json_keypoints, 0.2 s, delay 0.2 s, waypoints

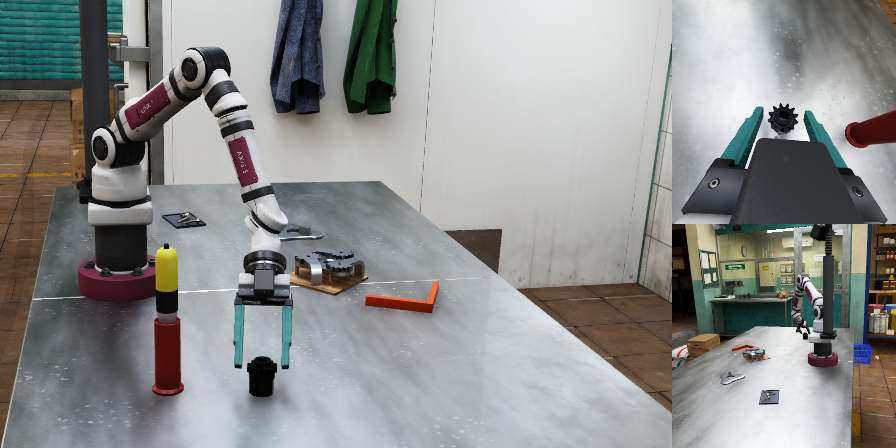R 200 -494 814, -13 -69 -71, -98 19 0, 60. Camera -17 -1705 1391, 25 93 -28, 97 -25 4
{"arm": {"points": [216.0, -411.0, 898.7, 238.9, -501.8, 813.8, 160.7, -486.9, 814.0]}}

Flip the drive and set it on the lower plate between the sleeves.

{"arm": {"points": [215.8, -411.0, 888.7, 238.9, -501.8, 803.8, 160.7, -486.9, 804.0]}}
